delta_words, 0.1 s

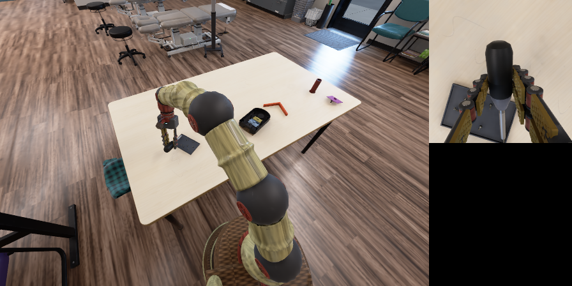R -239 712 505, -7 95 -30, -97 0 23, 36. Base. Camera 793, 0 81 59, 100 0 0

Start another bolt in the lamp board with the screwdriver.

R left 1 down 5 near 6 tipaway 3 tipright 1 close 36 B500500500
